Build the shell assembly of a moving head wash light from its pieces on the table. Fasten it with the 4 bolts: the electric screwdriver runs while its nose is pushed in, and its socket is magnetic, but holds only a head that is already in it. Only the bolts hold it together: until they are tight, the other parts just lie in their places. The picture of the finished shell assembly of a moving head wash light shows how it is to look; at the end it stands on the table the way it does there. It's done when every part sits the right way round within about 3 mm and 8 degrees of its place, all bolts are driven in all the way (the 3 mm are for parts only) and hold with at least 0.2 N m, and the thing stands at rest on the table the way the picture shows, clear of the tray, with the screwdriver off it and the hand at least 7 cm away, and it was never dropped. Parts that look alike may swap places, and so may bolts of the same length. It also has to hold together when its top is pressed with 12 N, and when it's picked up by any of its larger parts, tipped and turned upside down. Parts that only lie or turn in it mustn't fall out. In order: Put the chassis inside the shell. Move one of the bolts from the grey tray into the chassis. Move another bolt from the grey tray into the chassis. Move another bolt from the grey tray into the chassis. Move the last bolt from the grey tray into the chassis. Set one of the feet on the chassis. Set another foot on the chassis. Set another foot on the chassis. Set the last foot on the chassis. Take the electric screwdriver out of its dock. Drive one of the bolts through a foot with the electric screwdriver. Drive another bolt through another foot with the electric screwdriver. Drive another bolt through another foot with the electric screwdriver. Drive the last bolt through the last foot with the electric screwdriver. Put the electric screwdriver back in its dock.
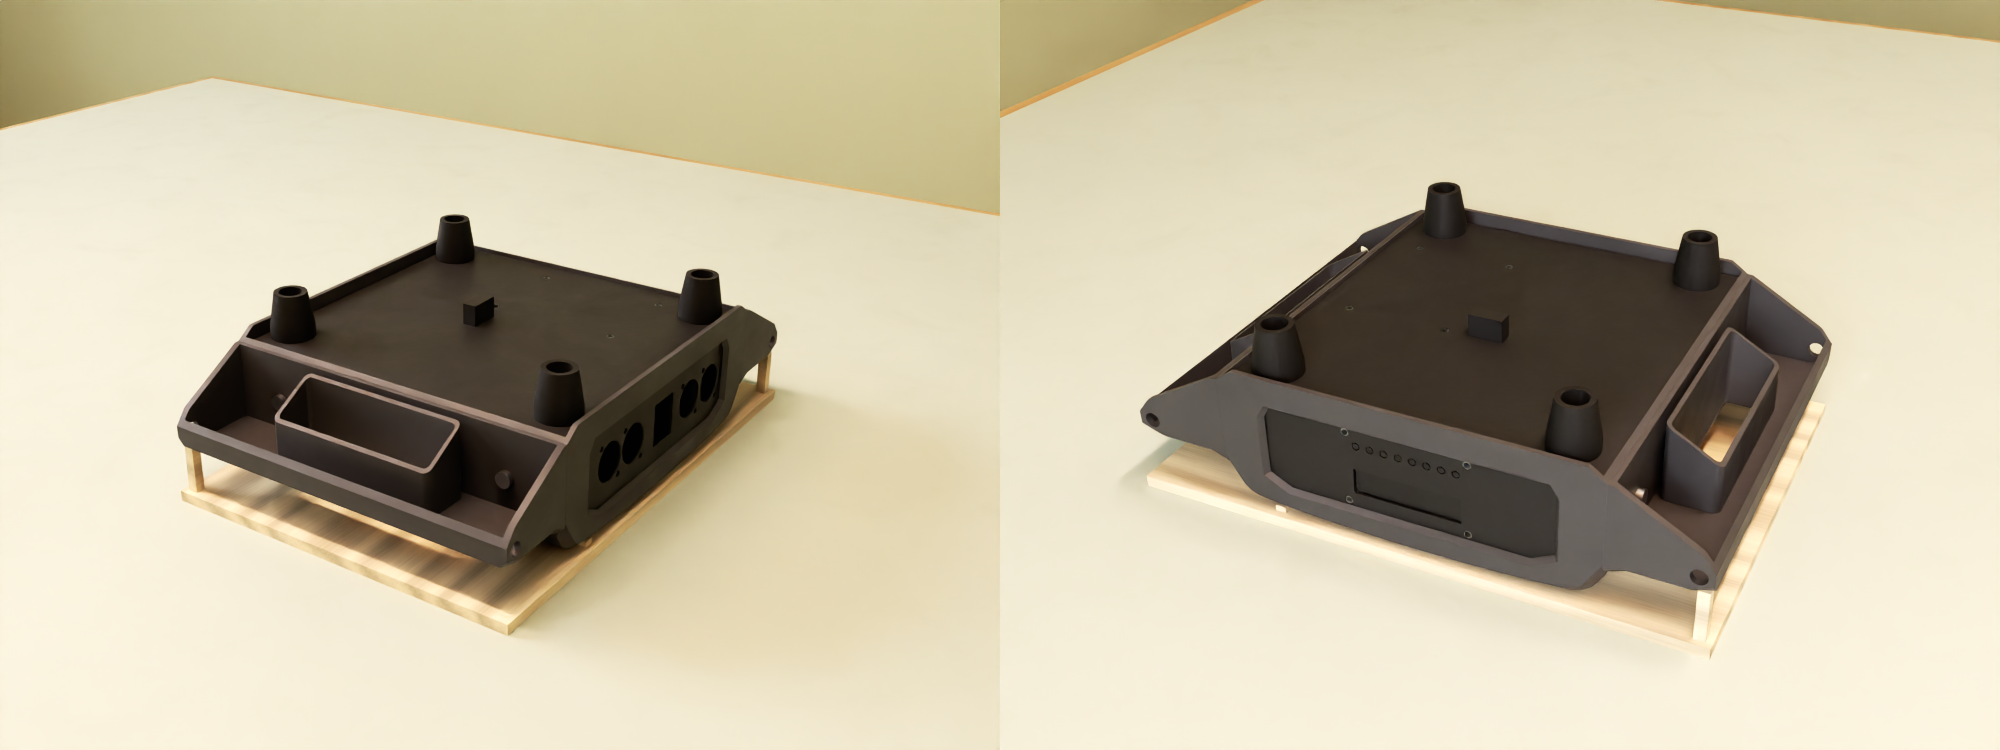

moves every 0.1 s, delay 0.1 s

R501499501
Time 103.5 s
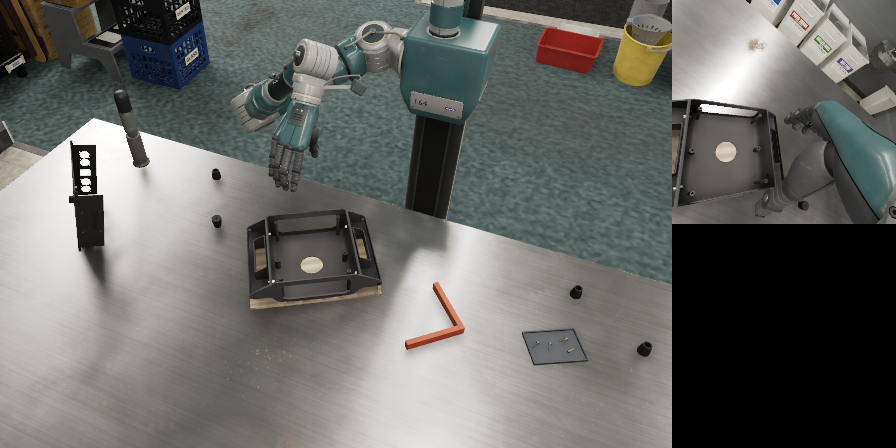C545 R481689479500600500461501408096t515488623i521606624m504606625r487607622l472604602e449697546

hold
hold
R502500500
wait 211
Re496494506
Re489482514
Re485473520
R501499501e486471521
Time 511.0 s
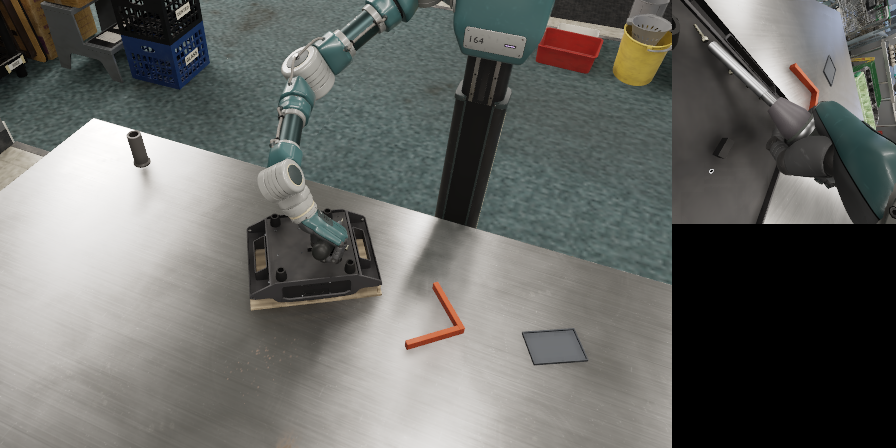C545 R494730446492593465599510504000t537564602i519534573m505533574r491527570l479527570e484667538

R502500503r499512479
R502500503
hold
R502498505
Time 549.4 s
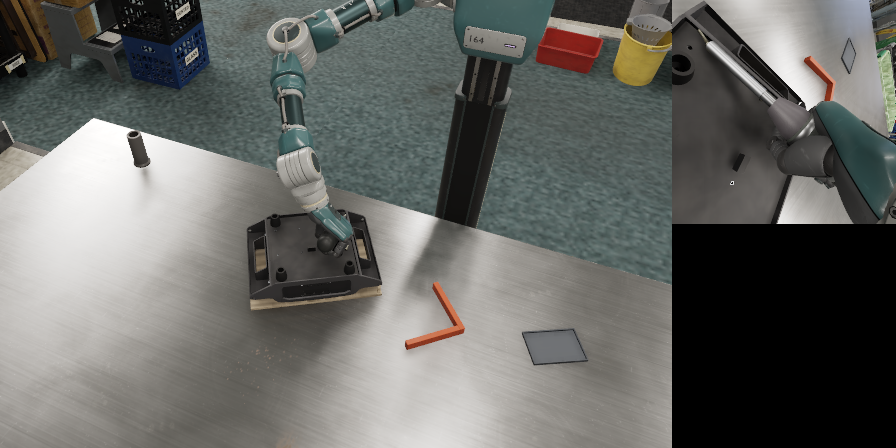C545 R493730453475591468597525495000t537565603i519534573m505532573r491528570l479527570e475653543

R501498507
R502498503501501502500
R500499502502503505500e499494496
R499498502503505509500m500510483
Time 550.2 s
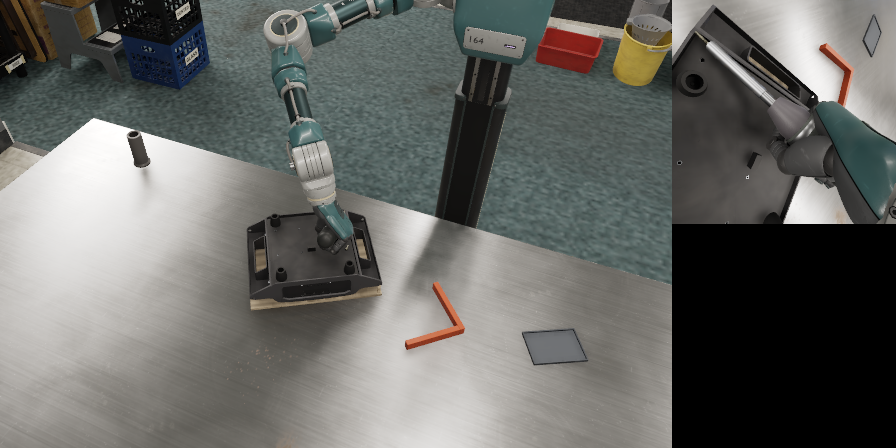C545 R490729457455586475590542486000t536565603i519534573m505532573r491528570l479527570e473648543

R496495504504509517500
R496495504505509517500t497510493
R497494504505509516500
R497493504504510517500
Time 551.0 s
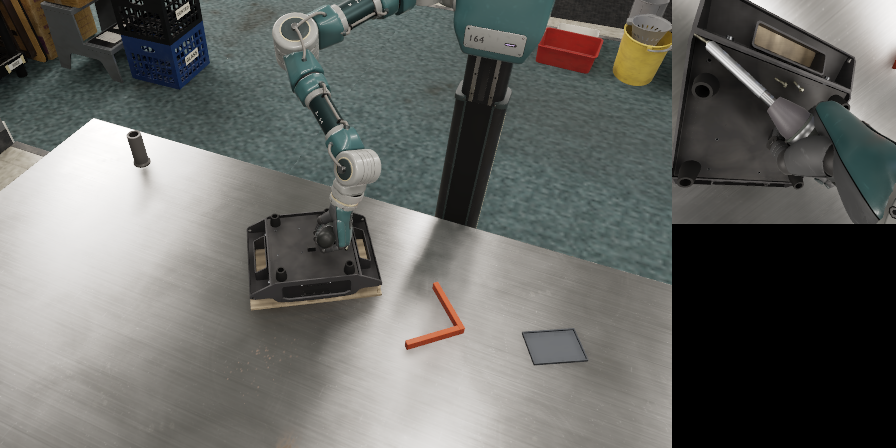C545 R484724460416555502553581473000t536565602i519534573m505532573r491528570l479527570e479645530

R499493505504510516500l498513475
R499492505504509517500
R501493504505509517500r499513481
R501493504504510516500
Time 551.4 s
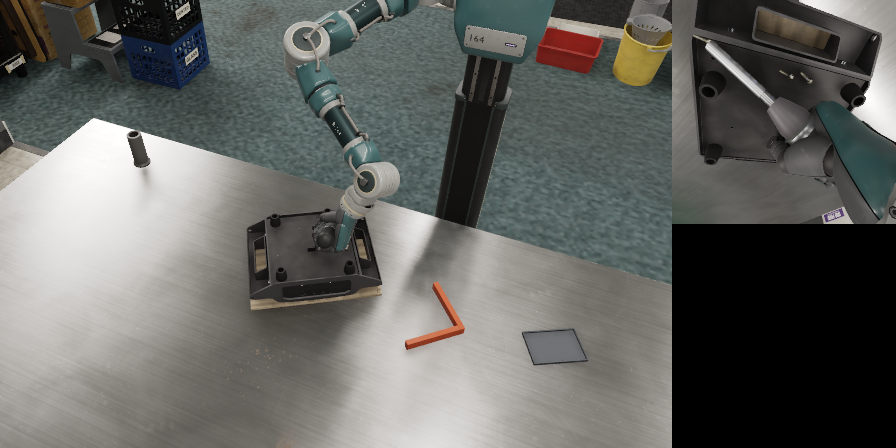C545 R483721463407533517527592472000t536565602i519534573m505532573r491528570l479527570e485646522

R502493505504510516500
R502493504503508514500
R502495503502505509500
R501496501501502504500
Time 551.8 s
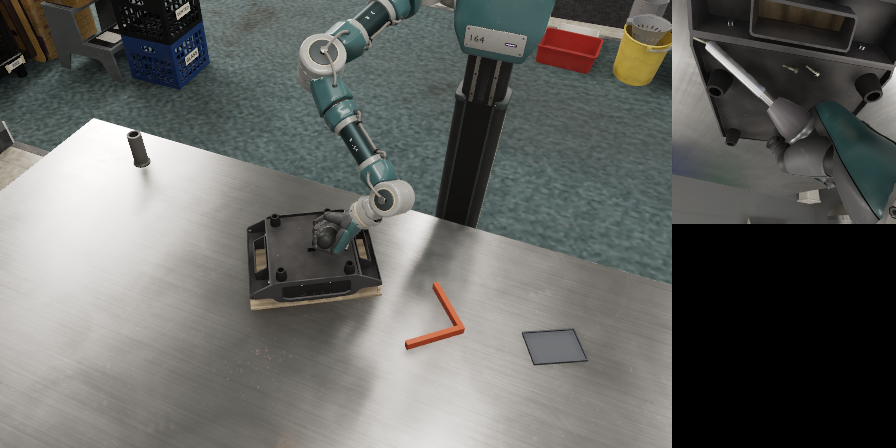C545 R483718465405509531502597475000t536565602i519534573m505532573r492528570l479527570e492649515

R500496499
R501496497r499512481
R502495494
R503495494499500499500t498509494l499514476e504496494
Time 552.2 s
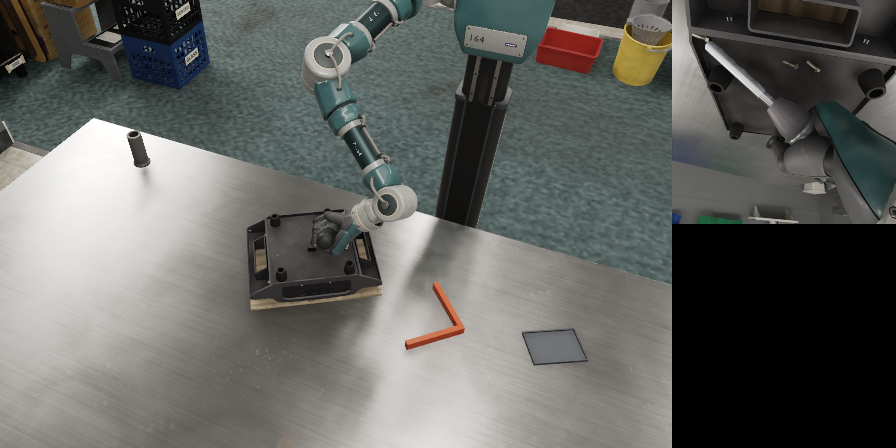C545 R482716464406505532497597476000t536565602i519534573m505532573r492528570l479526569e494649513

hold
R502498500
hold
hold
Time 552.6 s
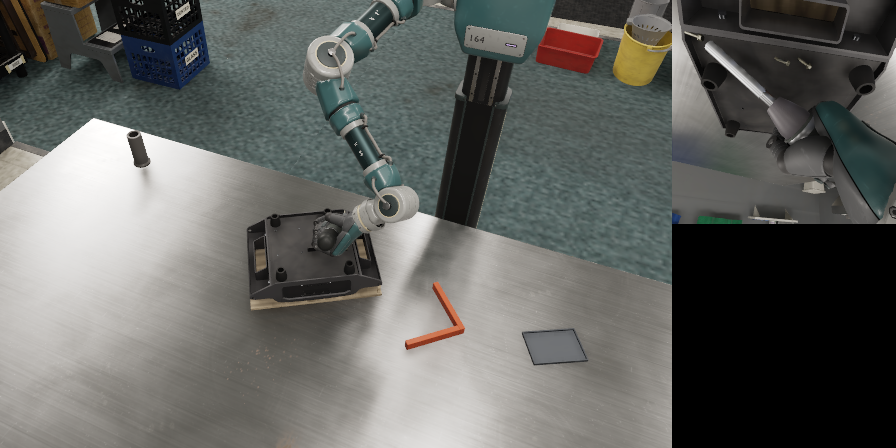C545 R483715463406505532497597476000t537565602i519534573m505532573r492528570l480527569e495648512

Rl498514477
hold
Rr498512481
hold
Rt497509495
hold
hold
hold
hold
hold
Rl499514478
hold
Rr499512481
Rl498514478
hold
Rt496510494
hold
hold
Rt497510493
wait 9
Rt497509494
R501499501
R500501501
R499502502
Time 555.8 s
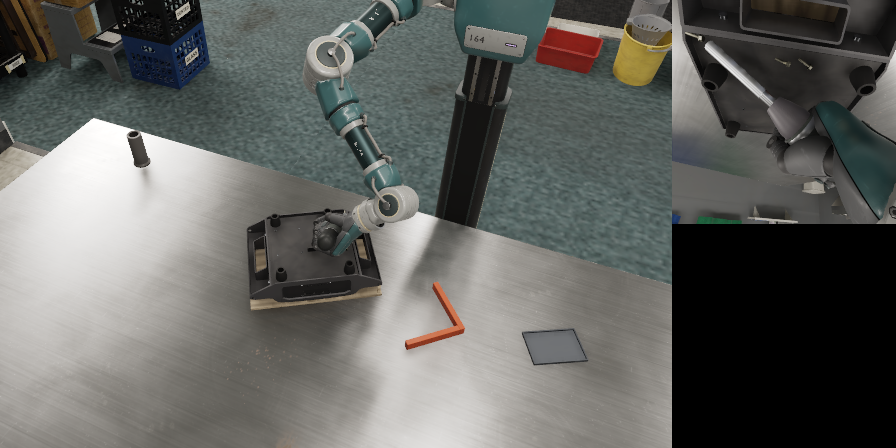C545 R483716463406506532497597476000t536565602i519534573m505533573r491528570l479527569e495648512

R500502503
R501501503
R502501503l498514479
R501500503
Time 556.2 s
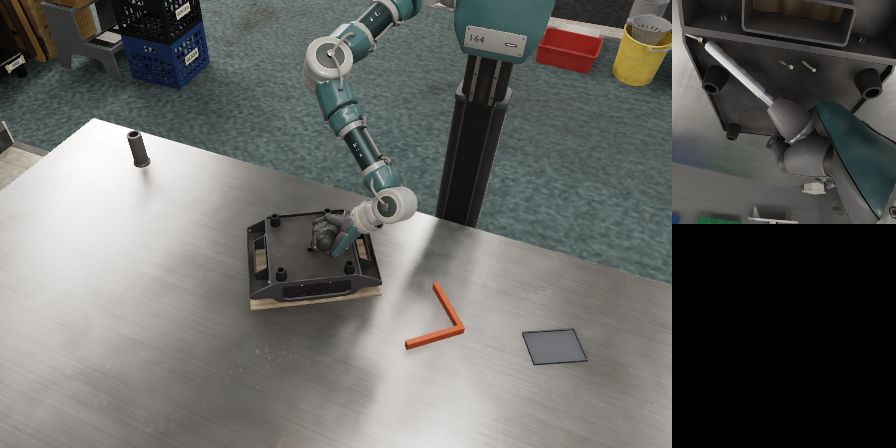C545 R482717464406506532497597476000t536565602i519534573m505533573r491528570l479527569e495649513

R501499504
R501498504
R501498503
R501498502499499498500
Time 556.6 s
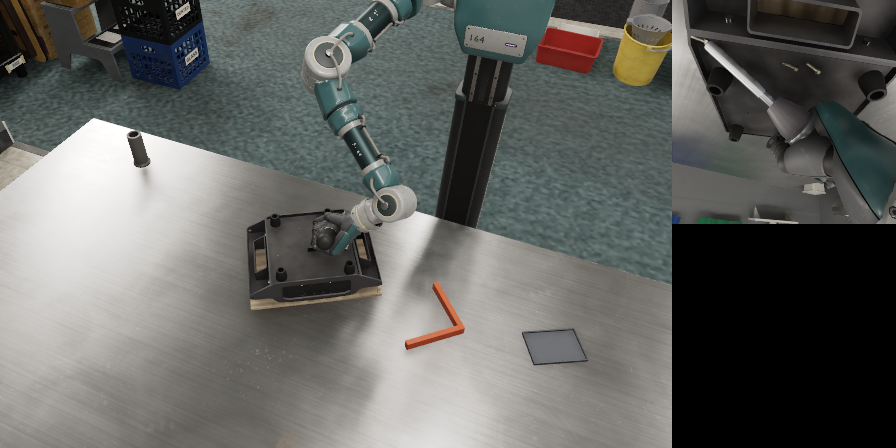C545 R482717465406506532498597476000t536565602i519534573m505533573r491528570l479527569e494649513

R501500501498498495500
R501502499497495491500l498513478
R501504498496493487500i501508479
R501505498496491484500
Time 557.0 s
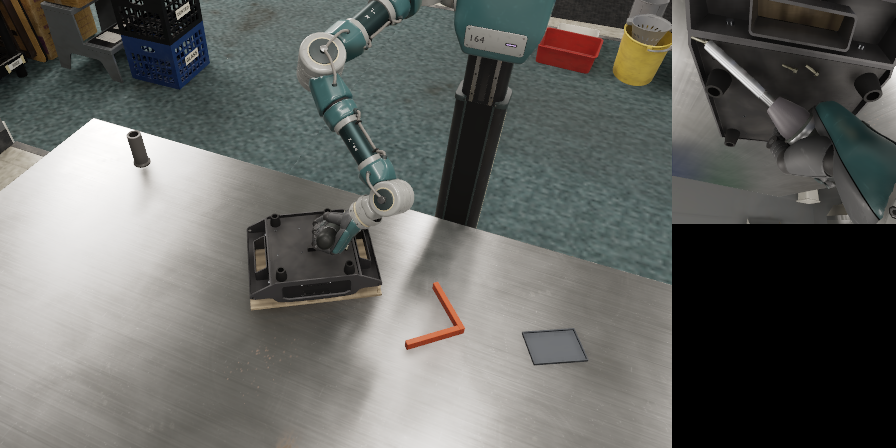C545 R482719464405515528507596474000t536565602i519534573m505533573r491528570l479527569e491648515

R502505497496490483500
R503505497496490483500
R503505497495490482500i502508479
R503504497495490482500
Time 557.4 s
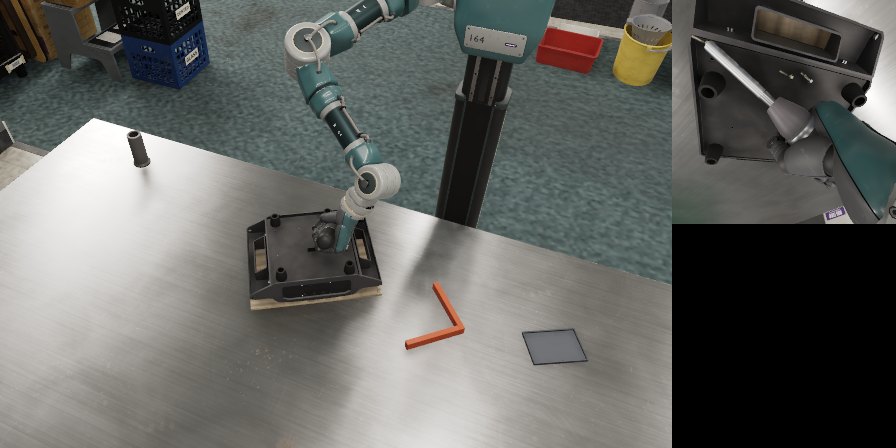C545 R483722462408538514533590471000t536565602i519534573m505533573r491528570l479527569e484646523

R503504497496490482500l499514478
R504504496496490483500
R506505497496490482500
R507504497495490482500l498513478e490499517
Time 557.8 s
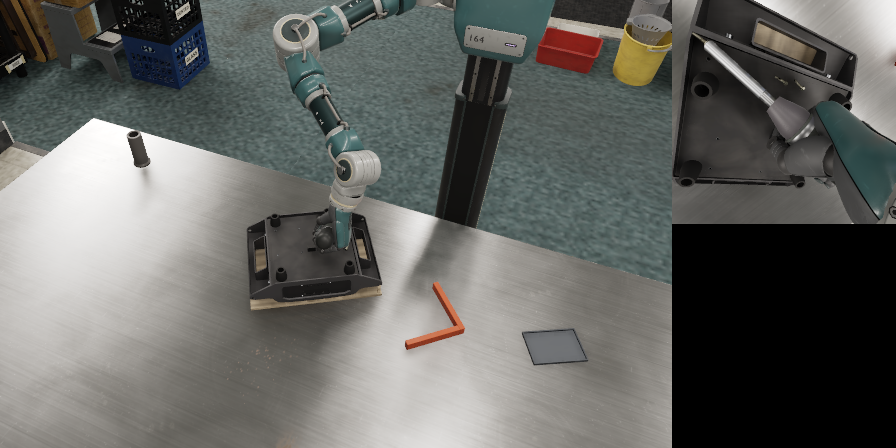C545 R484725460419559499557577473000t536565602i519534573m505533573r491528570l479527569e478646531

R506503498495490482500
R506503498495490483500
R507503498496490483500
R508503497496490482500
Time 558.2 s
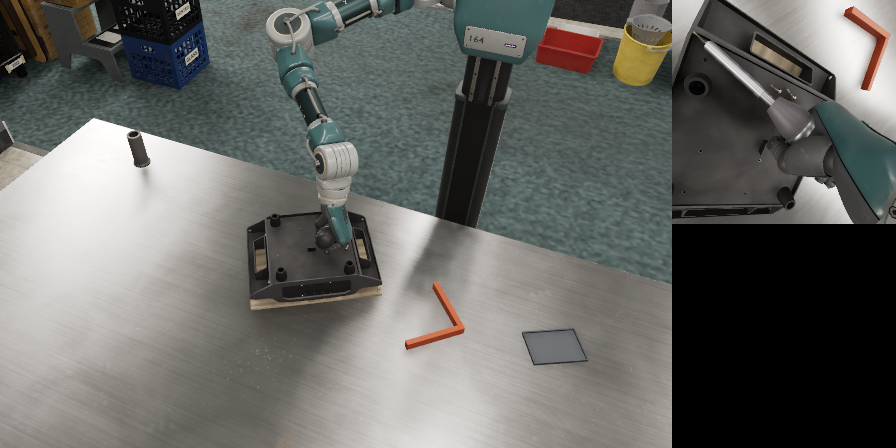C545 R487728458437576485577559478000t536565602i519534573m505533573r491528570l479527569e474646538

R508503497496490482500
R507502498495490482500
R507501499495490483500t498508495
R506500499496491485500
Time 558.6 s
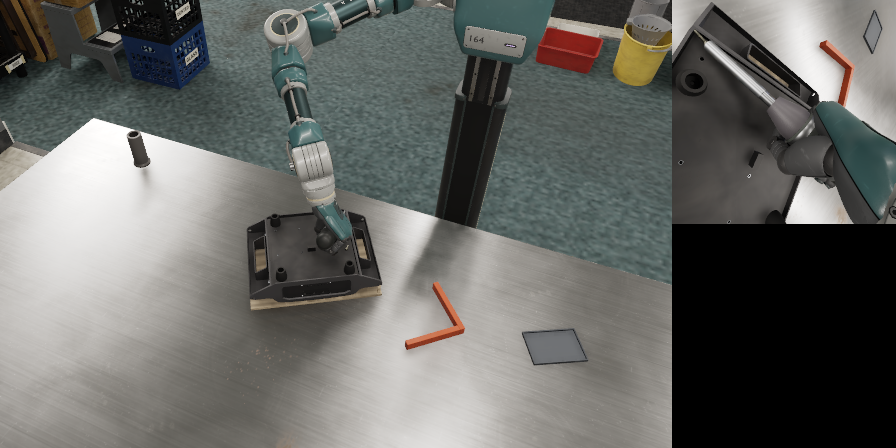C545 R491730456461588473592537487000t536565602i519534573m505533573r491528570l479527569e473649543

R505499500498494489500
R504499500499497495500
R502498501501501502500
R500498502502504508500
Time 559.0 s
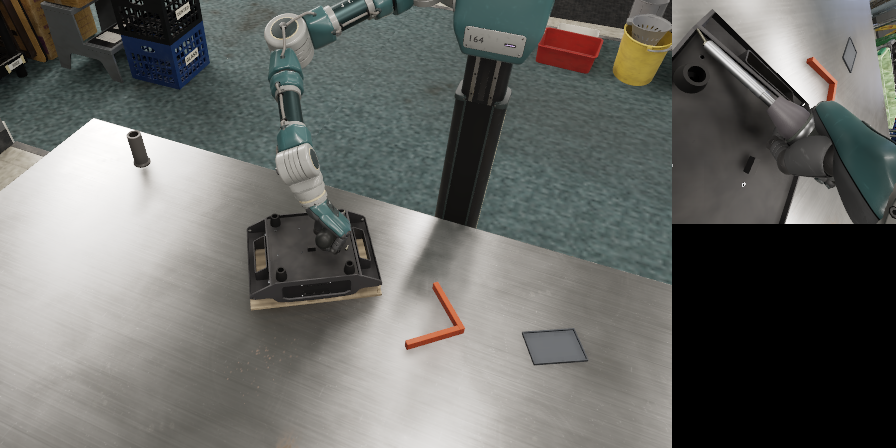C545 R492730455474591468596525493000t537565602i519534573m505533573r491528570l479527569e473652545

R498496503503507512500
R497496504504509515500
R496495505504510517500l499514478e500487489
R496495506504510517500r498512481
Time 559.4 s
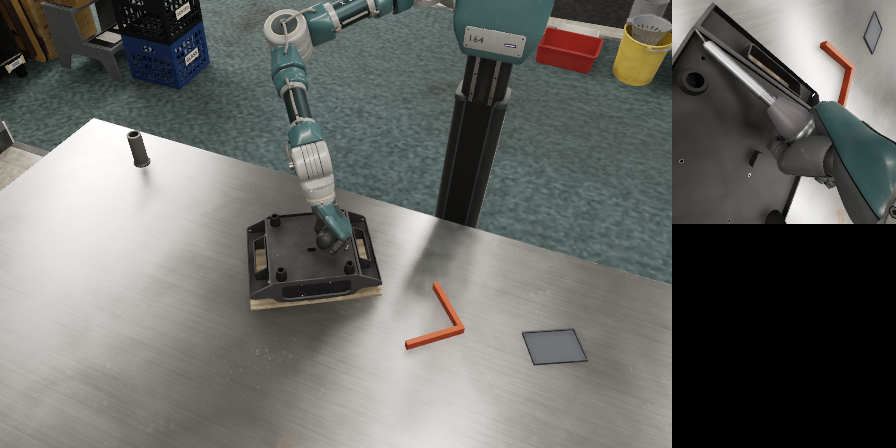C545 R490729456455586476589543485000t537565602i519534573m505533573r491528570l479527569e473649543

R496495506505510517500
R496495505505510517500
R496495504505510518500
R496494503504510517500i503508480m501510484
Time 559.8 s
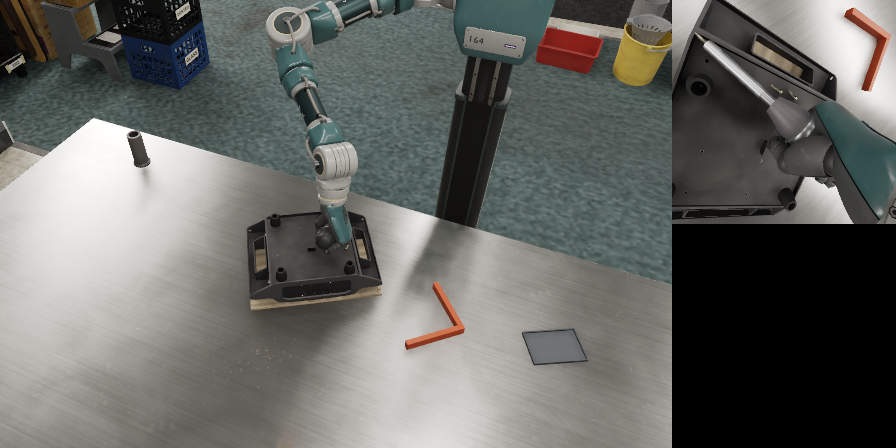C545 R486727459433573489573564477000t537565602i519534573m505533573r491528570l479527569e474645538

R497494503504510517500
R498493504504509517500
R499493504504509517500
R499493505503510517500m500510484
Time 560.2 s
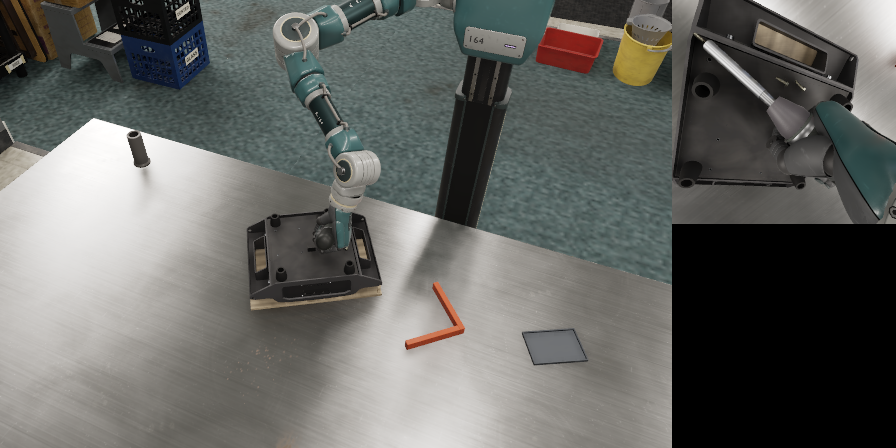C545 R484725461416555503552581473000t537565602i520534573m506533573r491528570l479527569e478645531

R499492504503510517500i502508480r499512481
R500492504504510517500
R501492504504510517500e519502477
R501492505504510517500m499510484l498513479
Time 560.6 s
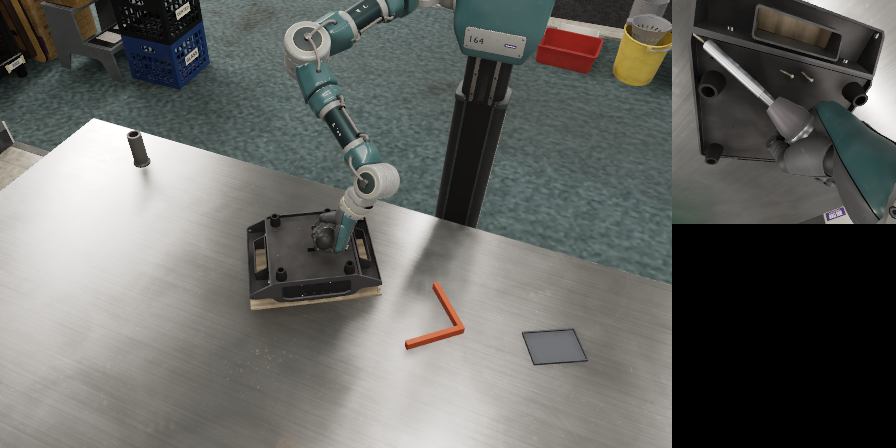C545 R482721463407532518526592472000t537565602i520534573m506533573r491528570l480527569e484646523

R502492505504509517500
R502493504503508515500t497509495
R502494503502506510500
R502495502501504505500
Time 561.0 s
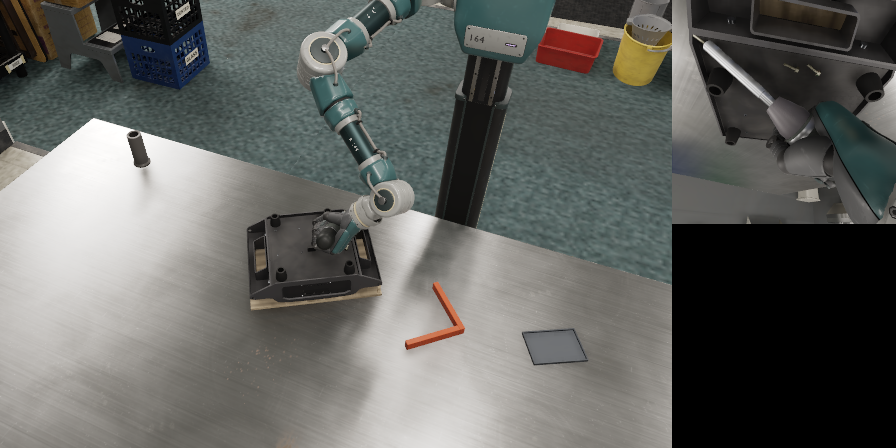C545 R482718465405509530501597475000t537565602i520534573m505533573r491528570l479527569e492647515

R502496500500502502500
R502496498
R502495495
R502495494
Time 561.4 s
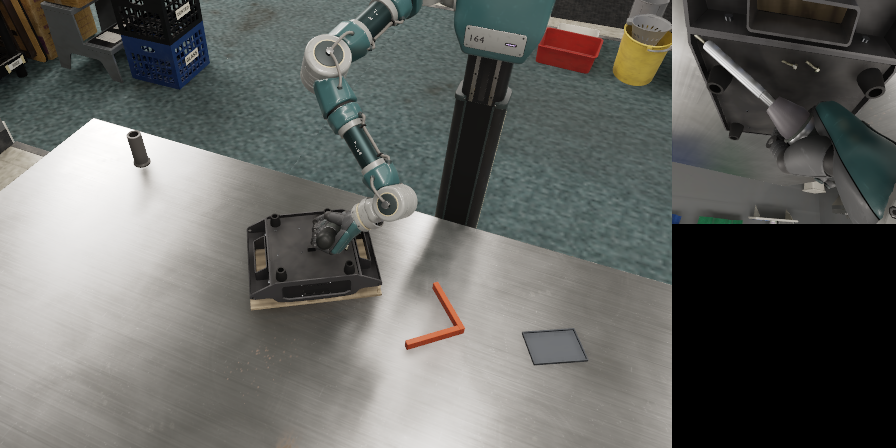C545 R482716464406505532497597475000t537565602i520534573m505533573r491528570l479527569e494648513

Rt496509494
hold
Ri501508480
hold
hold
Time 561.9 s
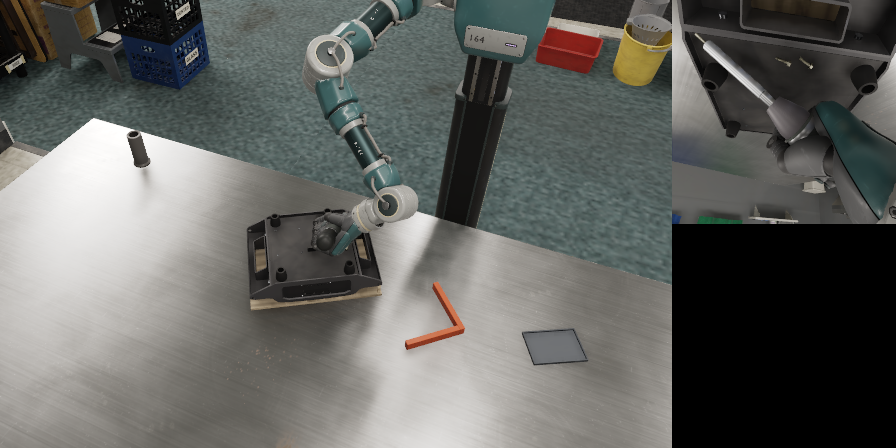C545 R482716463406506533497597475000t536565602i519534573m505533573r491528570l479527569e495647512

Rt497508495
hold
Rl498514479
Rr498512481
Ri502508479
Rm500510484
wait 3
Rr499512481
hold
hold
Rl498514480
hold
Ri503508480
hold
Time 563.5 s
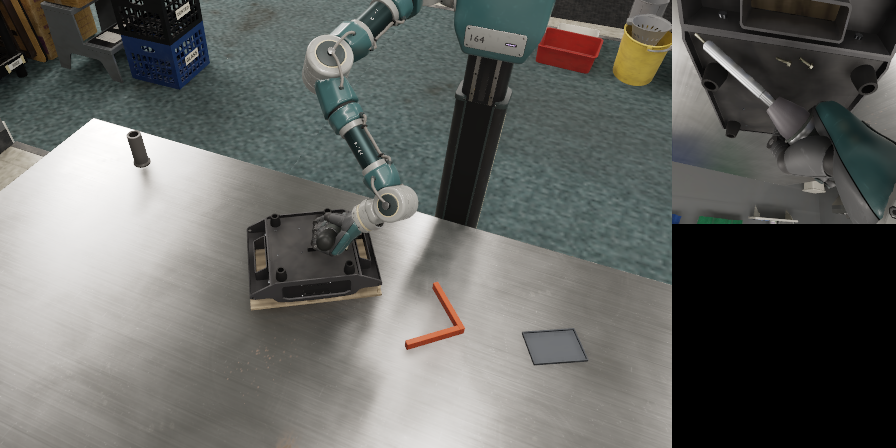C545 R482716463406506533497597475000t536565602i519534573m505533573r491528570l479527569e495647512

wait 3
Rl498513479
Rt498507495
hold
hold
Rm500510483
hold
hold
Rt497507496i502508480
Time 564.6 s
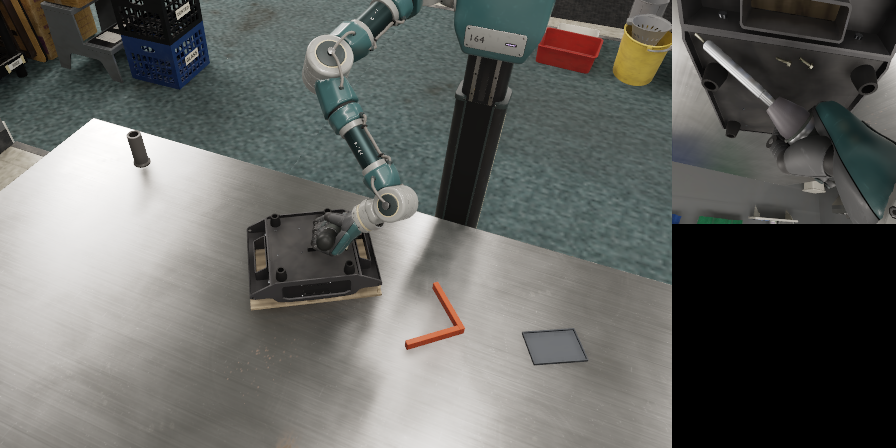C545 R482716463406506533497597475000t537566601i520534573m506533573r491528570l479527569e495647512

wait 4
R501497499
R501494498
R501488497l499513479
R501483499499499499500
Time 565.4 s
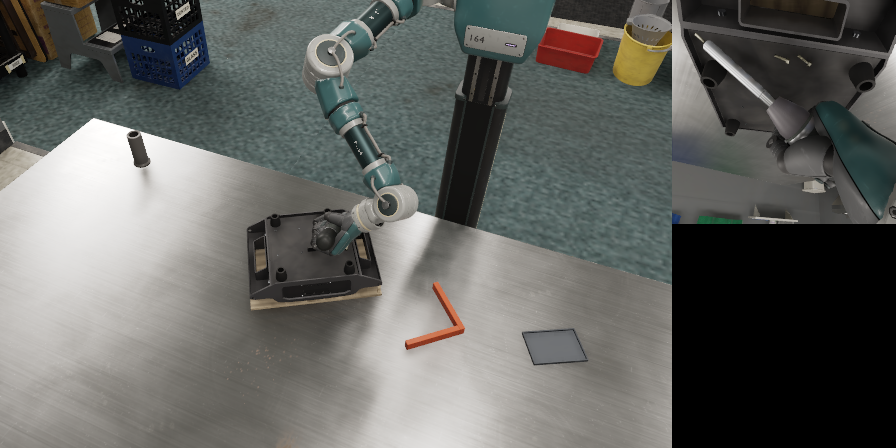C545 R482714462406506533497597475000t537565601i520534573m506533573r491528570l479527569e495647512

R499478501496498499500
R496475504492497499500
R493476506487496500500e479481517
R493480509484495500500
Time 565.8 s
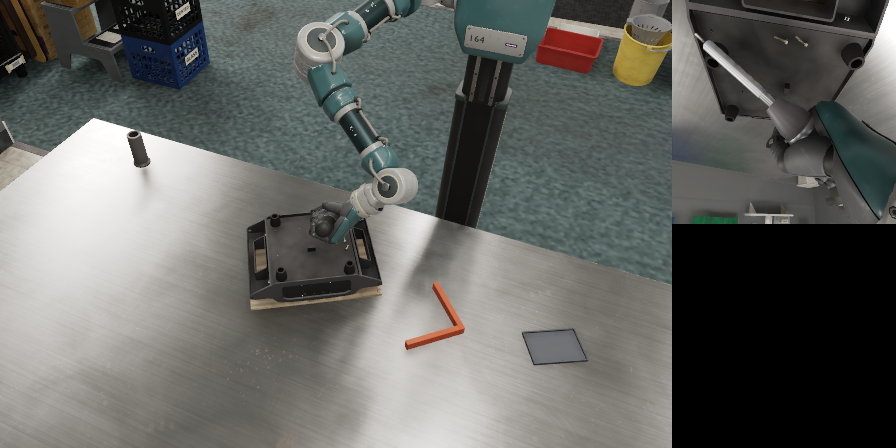C545 R481706462405508529499595468000t537565601i520534573m506533573r491528570l479527569e490642515

R493483510483495500500i501508479
R492484511483495500500
R491485511483494500500
R491487511483494500500t497507496
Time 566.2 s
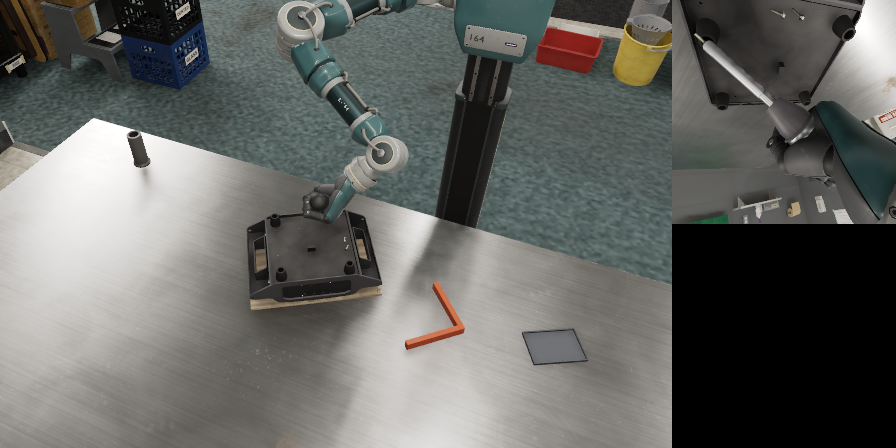C545 R477699466403514518502584446000t537565602i519534573m506533573r491528570l479527569e480636525

R490488512483494500500l498513479
R490489512483494500500
R489490514482494500500
R489490515482494500500t497507496
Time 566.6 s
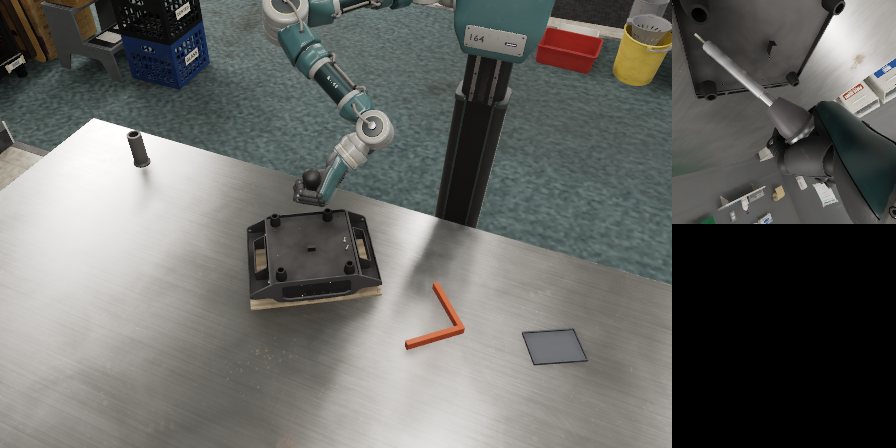C545 R472695470402517506507568427000t536565602i519534573m506533573r491528570l479527569e472634539

R489491516483494500500i502508480
R489491516483494500500
R488492516483494500500
R488492515483494500500
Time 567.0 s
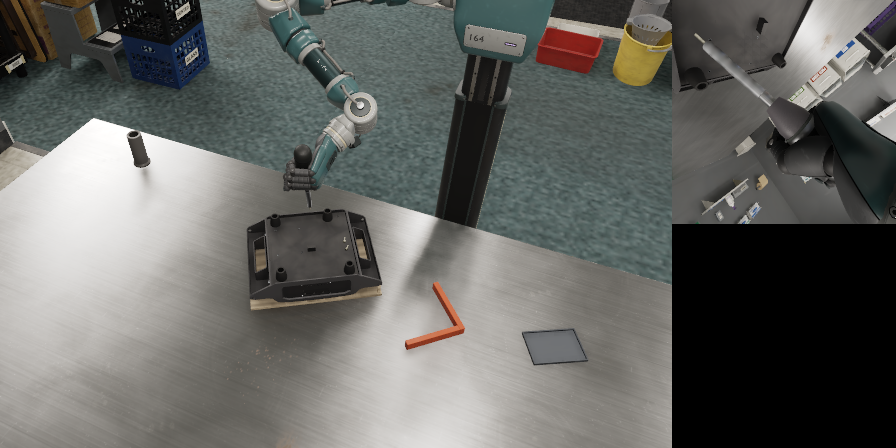C545 R467692476402517493514547413000t536565602i519534573m506533573r491528570l479527569e467634555

R490493514484494500500
R492494513486494500500
R494496510490496500500
R496497506493498500500
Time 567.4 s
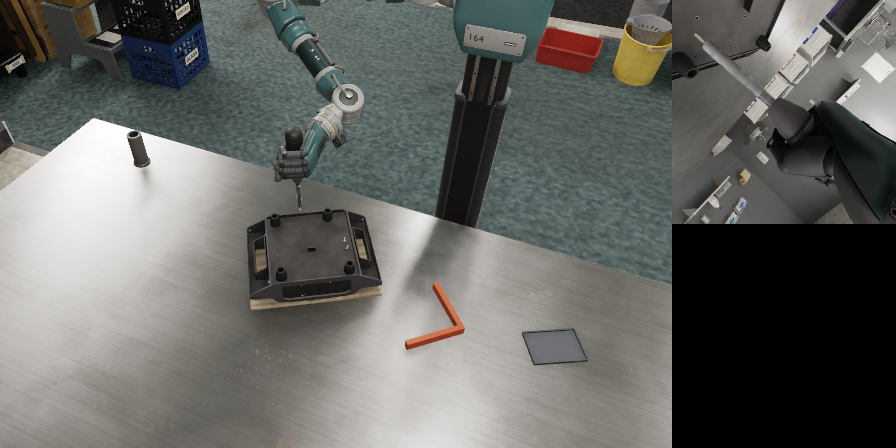C545 R462690481403514482522528406000t536565602i519534573m506533573r491528570l479527569e465634571

R499498502
R500498501499499500500
hold
hold
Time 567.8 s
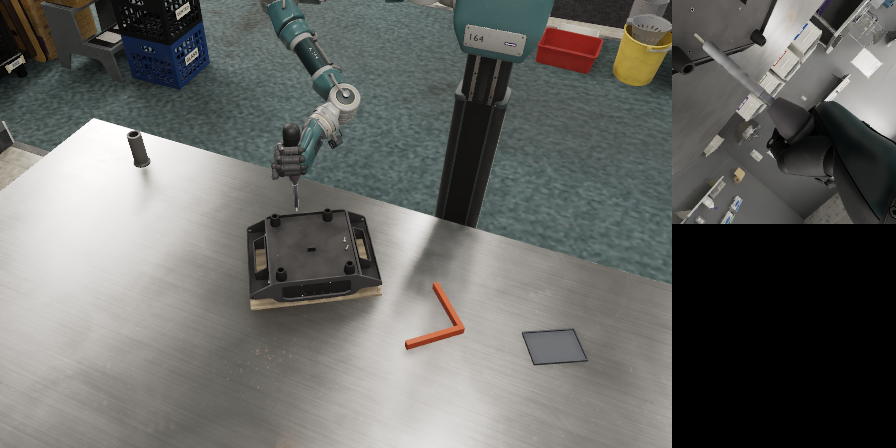C545 R461689482403512479523524406000t536565602i519534573m506533573r491528570l479527569e465635575

hold
Ri503508480
hold
hold
Rl499513479
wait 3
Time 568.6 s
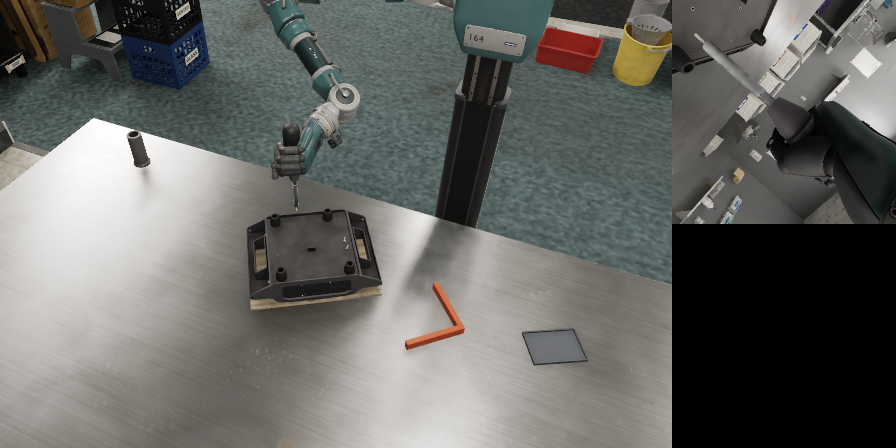C545 R461689482403512479523524406000t536565602i520534573m506533573r491528570l479527569e465635575

hold
Rm499510484
hold
Rl498513479
Ri502508480
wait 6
Rm500510483
hold
hold
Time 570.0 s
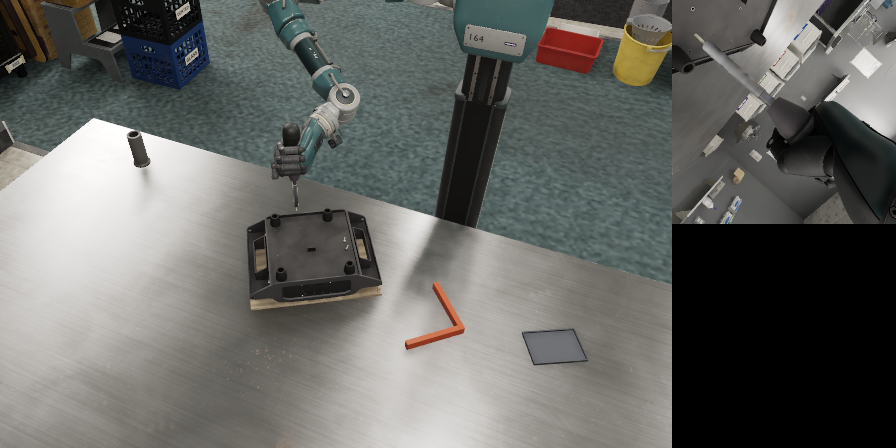C545 R461689482403512479523524406000t536565602i519534573m505533573r491528570l479527569e465635575

hold
hold
hold
Rt498507496
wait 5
R501499500
R497499500
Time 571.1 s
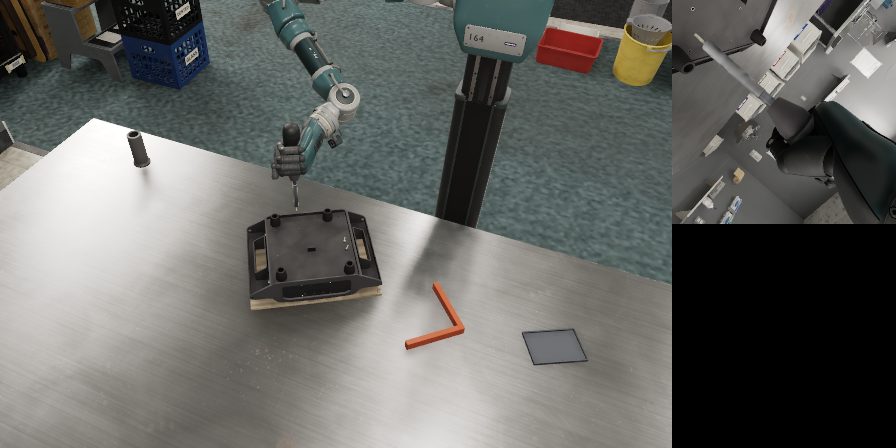C545 R461689482403512479523524406000t537565602i519534573m505533573r491528570l479527569e465635575

R491499498l499514479
R484499497e499495503
R480500496
R479500496t497507495
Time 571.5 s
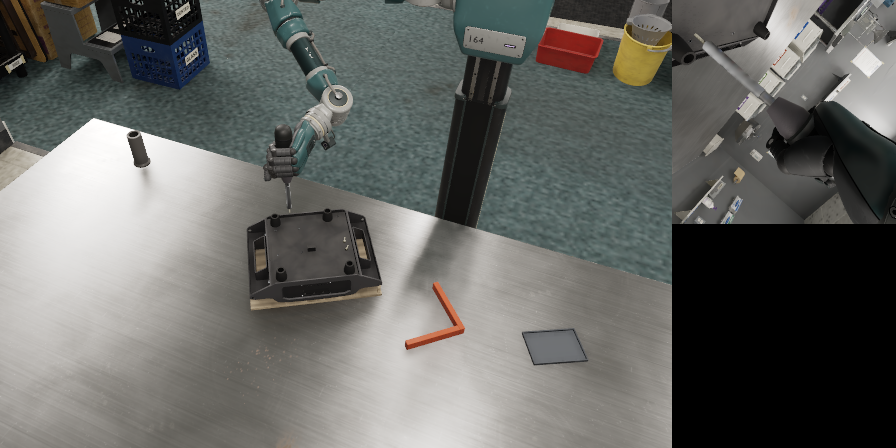C545 R456690481403512479523524406000t537565602i519534573m505533573r491528570l479527569e465634575

R482501498500500498500m500510484
R488505499
R495508500
R499508500l498513479
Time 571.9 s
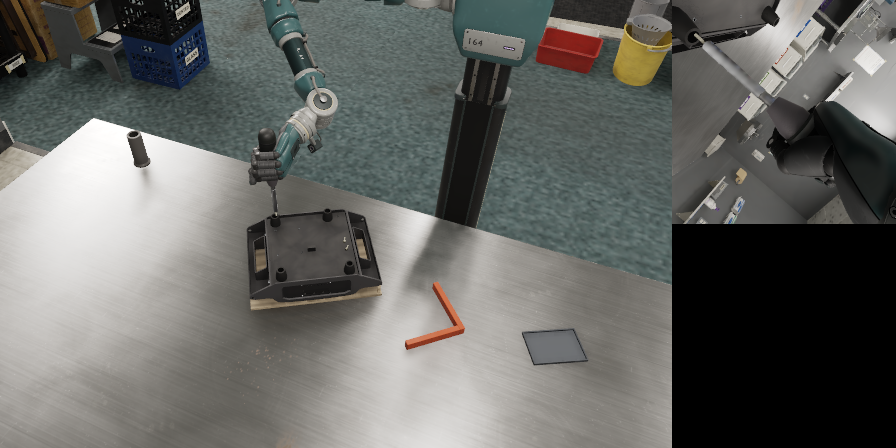C545 R449691479403513480523523406000t537566601i519534573m506533573r491528570l480527569e465633577

R502506500
hold
R502500501t497506497
Rr498512482
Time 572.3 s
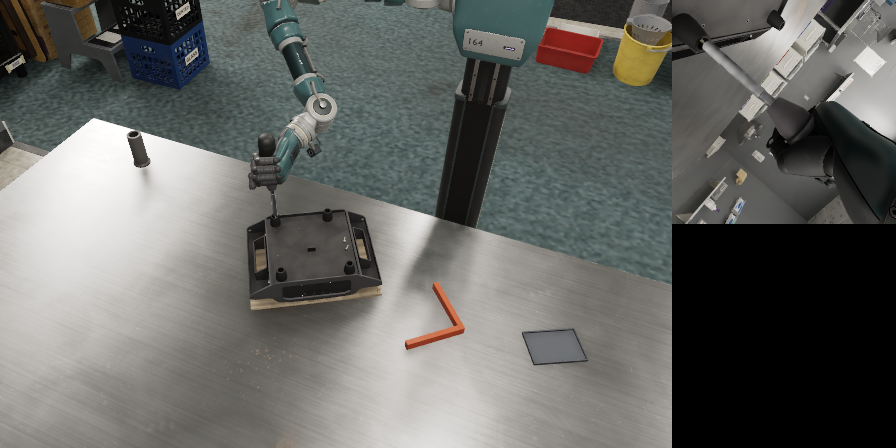C545 R449694479403513479523523406000t537565602i519534573m506533573r491528570l479527569e465634576

hold
hold
hold
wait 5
Rr499512482
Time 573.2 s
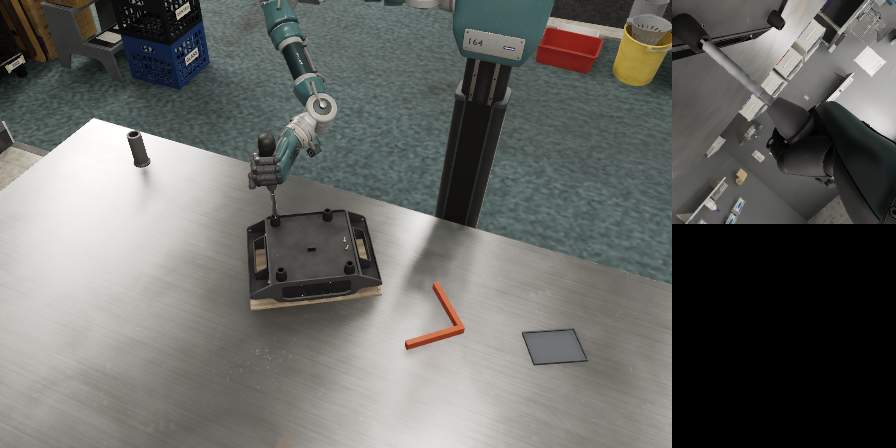C545 R448694479403513479523523406000t537565602i519534573m506533573r491528570l479527569e465634576

hold
hold
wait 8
R501500500
hold
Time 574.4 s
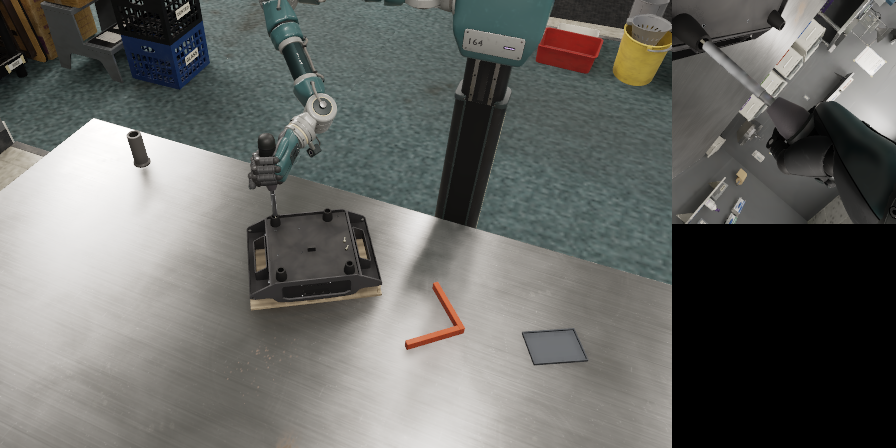C545 R448694479403513479523523406000t537565602i519534573m506533573r491528570l479527569e465634576

R501500501
R501500501
R501501501
R501502500
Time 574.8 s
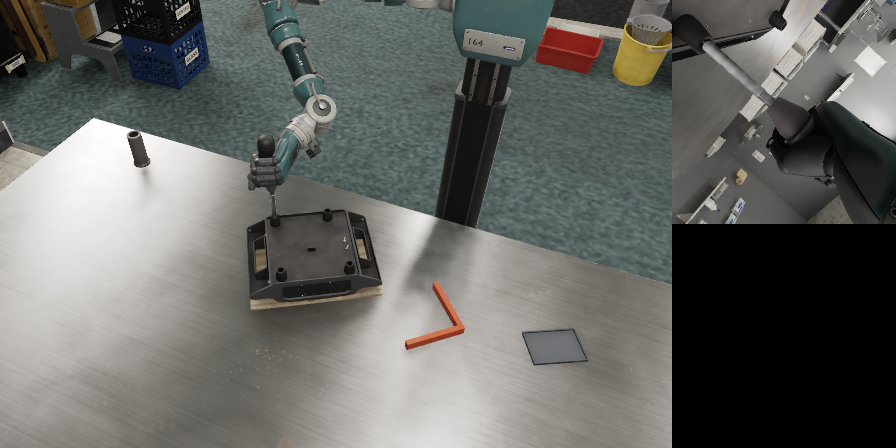C545 R448695479403513479523523406000t537565602i519534573m506533573r491528570l479527569e465635576

hold
R502501500
hold
R501501501
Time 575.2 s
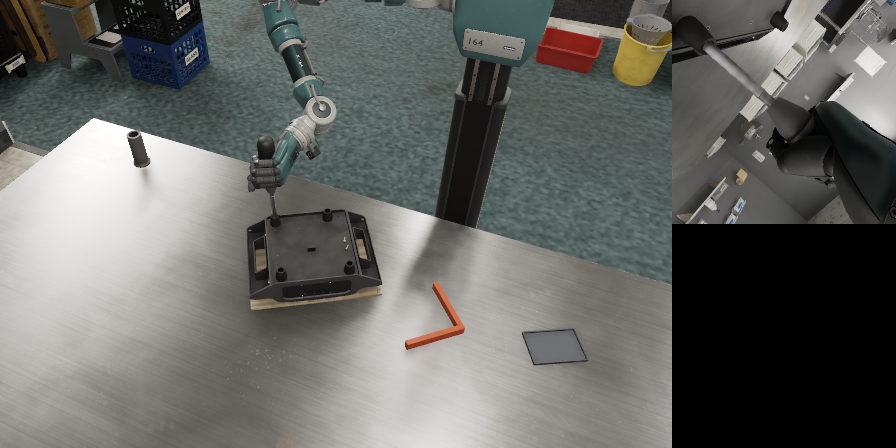C545 R448696479403513479523523406000t537565602i519534573m506533573r491528570l479527569e465635575

R501502501
R501501501
hold
R501499501
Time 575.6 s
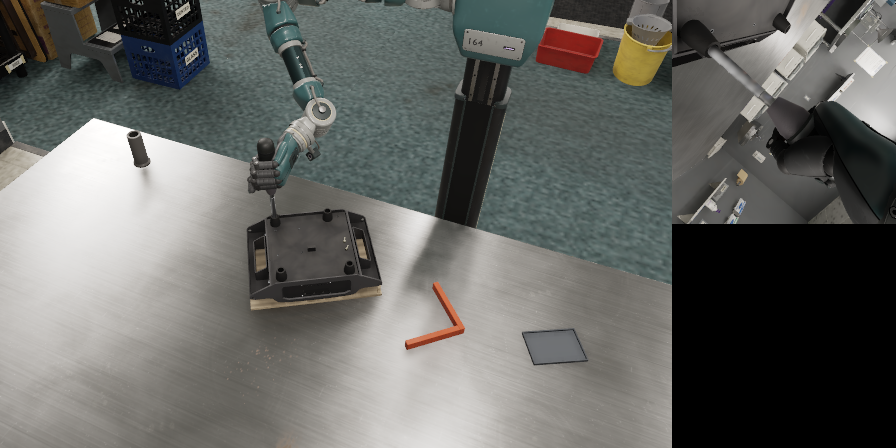C545 R448697479403513479523523406000t537565602i519534573m506533573r491528570l479527569e465635575

hold
R502499501l498514480
R502499502
R501499503
